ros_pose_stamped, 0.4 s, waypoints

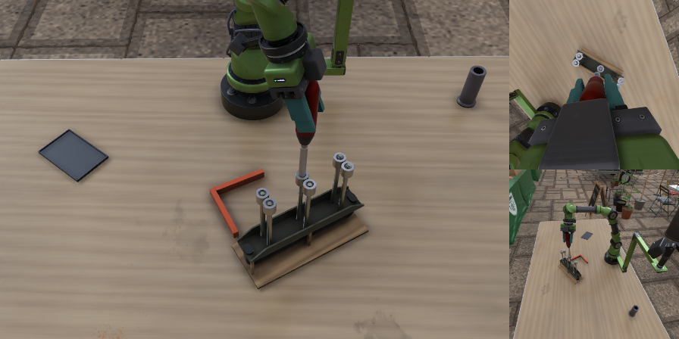R 426 104 360, 12 32 -94, 94 -34 0, 38. Camera 1025 34 956, -63 -2 -78, -1 100 -2
pose: {position: {x: 0.4260, y: 0.1036, z: 0.3597}, orientation: {x: -0.808, y: -0.564, z: -0.141, w: 0.097}}
gripper: {position: 0.0382}

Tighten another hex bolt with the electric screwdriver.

pose: {position: {x: 0.4259, y: 0.1034, z: 0.3547}, orientation: {x: -0.808, y: -0.564, z: -0.142, w: 0.099}}
gripper: {position: 0.0288}
